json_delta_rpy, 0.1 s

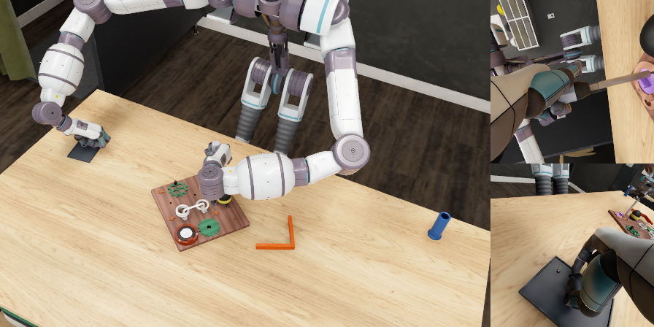R 517 -515 764, -17 -1 -99, -39 92 5, 3, tips 24 41 133, 27 75 135, 9 54 93. L 469 -55 924, -41 -84 -34, 91 -40 -11, 0, tips 84 -118 98, 31 -42 82, 7 -44 71. Base. Camera 1550 543 2149, -64 -26 -72, -43 90 5

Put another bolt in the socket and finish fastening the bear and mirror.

{"right": {"position": {"x": -0.1, "y": 0.0, "z": -1.4}}, "left": {"position": {"x": -0.4, "y": 0.4, "z": -0.2}}}
